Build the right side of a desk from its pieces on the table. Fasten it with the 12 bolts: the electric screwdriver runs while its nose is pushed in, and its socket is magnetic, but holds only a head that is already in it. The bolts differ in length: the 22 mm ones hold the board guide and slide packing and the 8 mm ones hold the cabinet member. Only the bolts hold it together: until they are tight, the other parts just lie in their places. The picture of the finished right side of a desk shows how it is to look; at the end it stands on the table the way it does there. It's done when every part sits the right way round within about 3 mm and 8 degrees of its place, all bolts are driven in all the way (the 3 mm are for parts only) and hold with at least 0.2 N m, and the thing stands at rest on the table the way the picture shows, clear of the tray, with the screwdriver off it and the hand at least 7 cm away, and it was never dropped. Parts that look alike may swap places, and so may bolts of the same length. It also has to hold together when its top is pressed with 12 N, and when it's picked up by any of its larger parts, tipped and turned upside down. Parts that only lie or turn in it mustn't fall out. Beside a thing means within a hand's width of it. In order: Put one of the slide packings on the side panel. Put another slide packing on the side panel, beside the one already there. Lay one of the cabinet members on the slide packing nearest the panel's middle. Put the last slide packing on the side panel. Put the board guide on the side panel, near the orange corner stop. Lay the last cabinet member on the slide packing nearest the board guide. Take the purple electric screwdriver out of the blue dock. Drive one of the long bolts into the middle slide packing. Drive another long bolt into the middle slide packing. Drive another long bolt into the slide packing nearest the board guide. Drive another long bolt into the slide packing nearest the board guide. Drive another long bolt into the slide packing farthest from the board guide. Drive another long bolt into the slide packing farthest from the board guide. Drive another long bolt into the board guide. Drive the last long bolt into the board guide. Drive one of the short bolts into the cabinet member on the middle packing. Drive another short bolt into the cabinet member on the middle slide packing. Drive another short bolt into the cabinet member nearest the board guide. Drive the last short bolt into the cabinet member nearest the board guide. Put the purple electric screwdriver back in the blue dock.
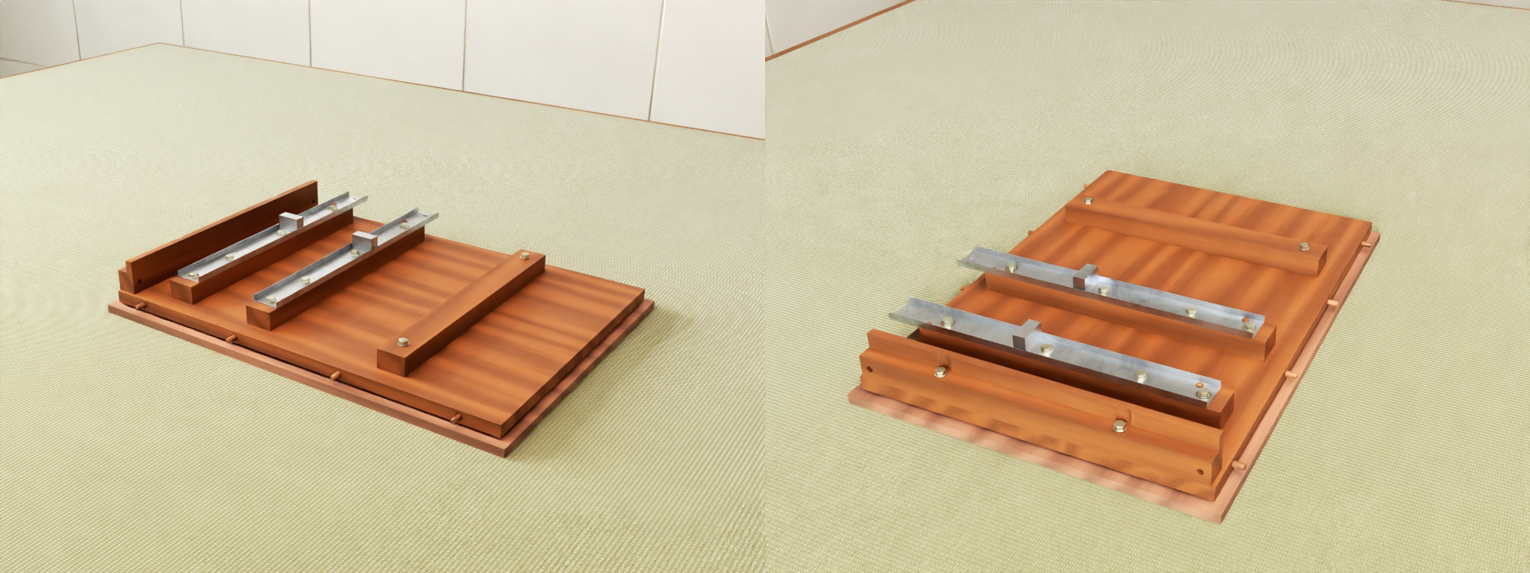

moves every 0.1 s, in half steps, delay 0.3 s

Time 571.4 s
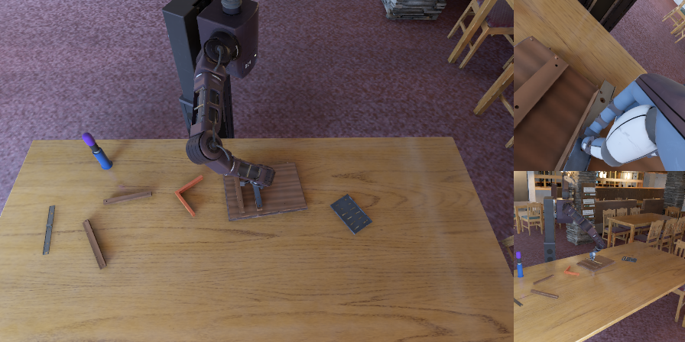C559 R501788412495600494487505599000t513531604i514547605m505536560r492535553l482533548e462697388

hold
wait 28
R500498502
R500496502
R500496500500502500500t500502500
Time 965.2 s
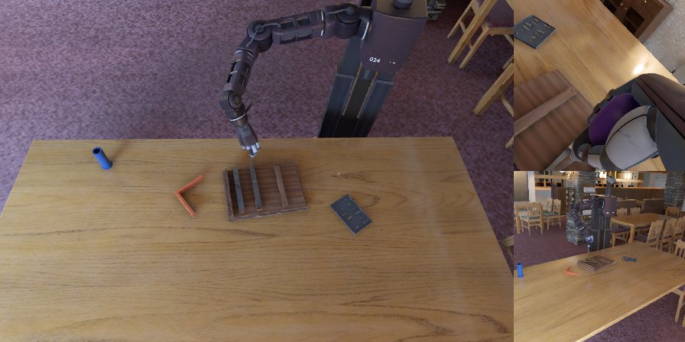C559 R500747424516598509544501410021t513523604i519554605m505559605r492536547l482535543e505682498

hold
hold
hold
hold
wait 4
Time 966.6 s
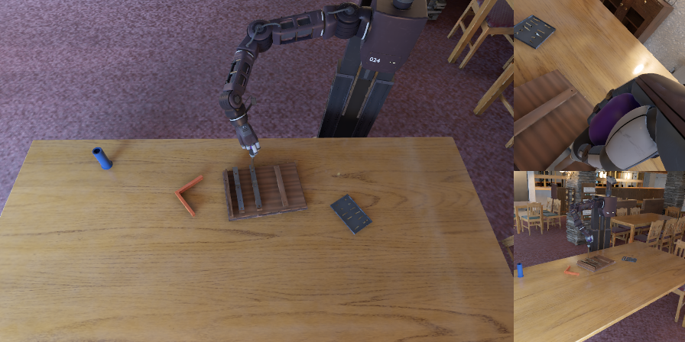C559 R500747424516598509544501410021t513523604i519554605m505559605r492536547l482535543e505682498

R504502500
R504502500
R502502500
R502502500
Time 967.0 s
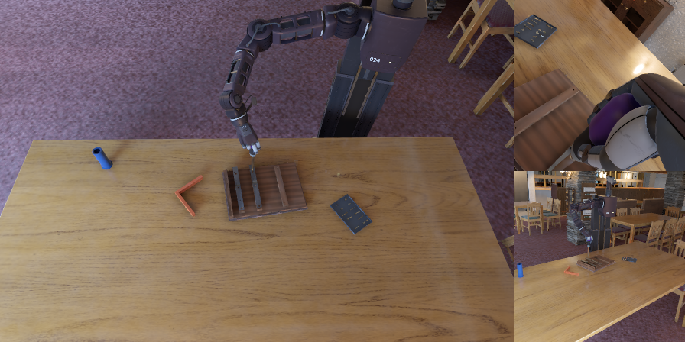C559 R500748425516598509544501410021t513523604i519554605m505559605r492536547l482535543e505682499

hold
R504500498
R502502498
R502502500
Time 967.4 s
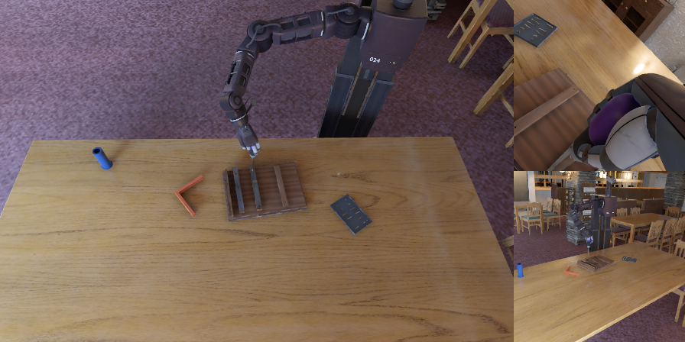C559 R500749425516598509544501410021t513523604i519554605m505559605r492536547l482535543e505682498

R502504502
R502506502
R502508502
R504508502
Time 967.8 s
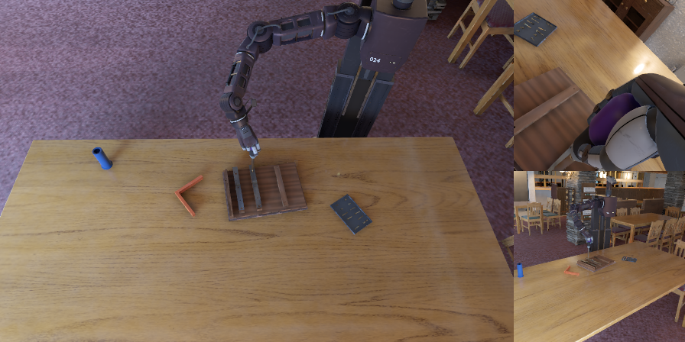C559 R500750424516598509544501410021t513523604i519554605m505559605r492536547l482535543e505683498

R504508502
R502508500
R502506500
R502506502
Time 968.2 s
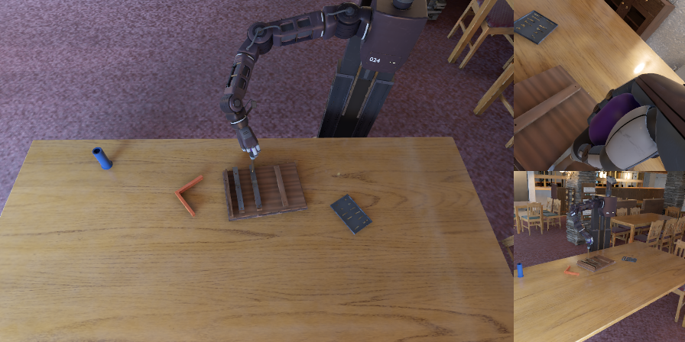C559 R500752425516598509544501410021t513523604i519554605m505559605r492536547l482535543e506684497

hold
R502496502
hold
hold
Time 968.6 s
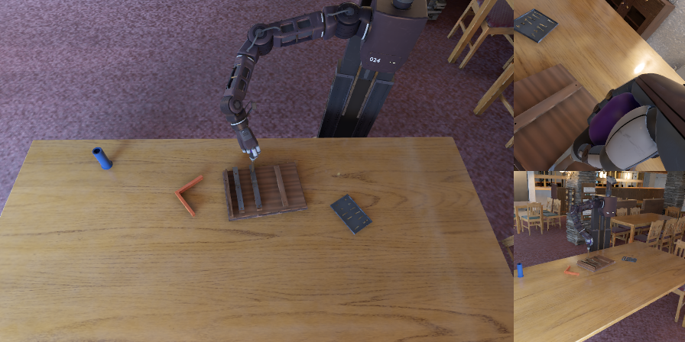C559 R500753425516598509544501410021t513523604i519554605m505559605r492536547l482535543e506684497

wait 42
Rt500514496
R504498502t501521493i499490496m500489496
R504504502t502525491i499488495m500487495
R504508502t502527490i498486495m500485495
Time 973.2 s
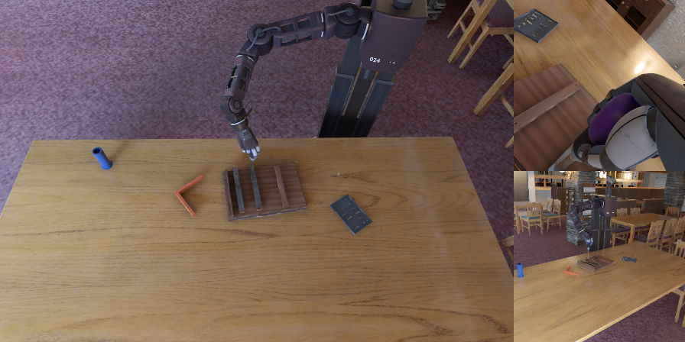C559 R500753425516598509544501410021t513523604i519554605m505559605r492536547l482535543e506684497

R502512500
R502514500
R500518502500500500500
R502520502i499487495
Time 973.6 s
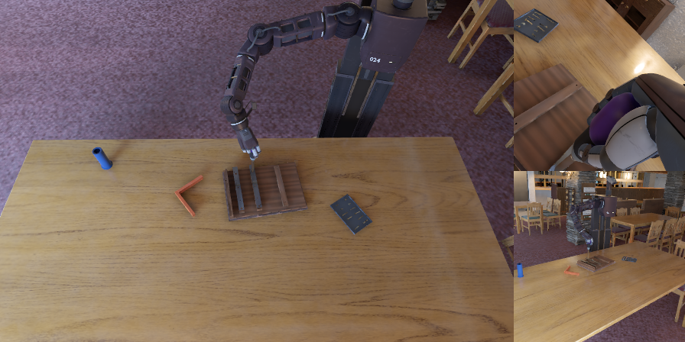C559 R500754425516598509543501410020t513523604i519553604m505558604r492536547l482535543e506685497

R502522502
R502526502
R500526500502502500500t503528488i498489496
R500526500m500487495
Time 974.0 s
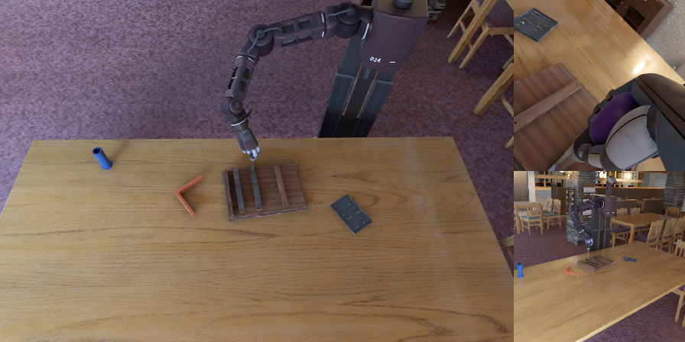C559 R500755425517598508543500410020t513523604i520553604m505558604r492536547l482535543e506685496

Ri498489497
R500526502m500487496
hold
Ri498488496
